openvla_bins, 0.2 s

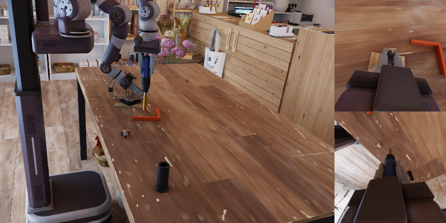R -81 -161 1229, -7 91 41, 98 13 -12, 33. L -146 -103 1696, 74 59 31, 3 43 -90, 18. Base. Camera 1426, 7 -91 -40

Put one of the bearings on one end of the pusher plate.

128 128 128 128 128 128 61 129 126 128 128 128 128 0 128 128 128
